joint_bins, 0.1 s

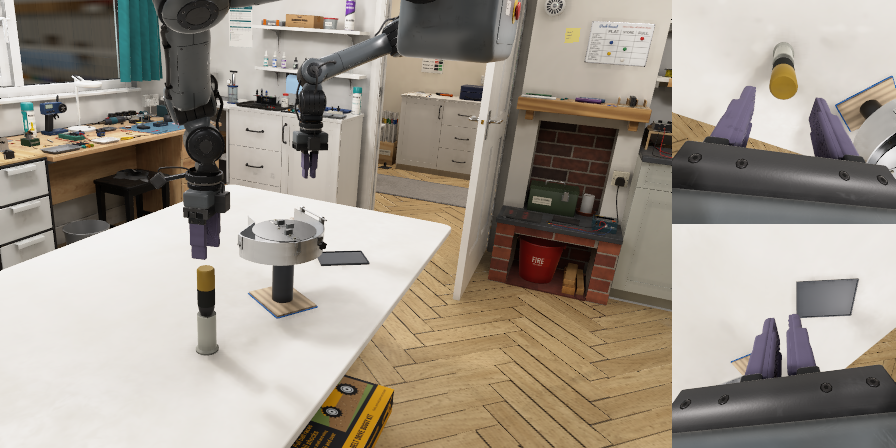R joints 61 47 -90 88 -67 -19 -6, 450 -288 252, 0 0 -100, -72 -69 0, 13. L joints 75 51 -119 101 -52 -16 -28, 384 300 234, 0 0 -100, 25 -97 0, 58. Torso joints 689. Base. Camera -238 1133 652, 36 -87 -33, -91 -40 6

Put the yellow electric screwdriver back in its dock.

128 128 128 128 128 128 128 34 128 128 128 128 128 128 128 158 128 128 128 128
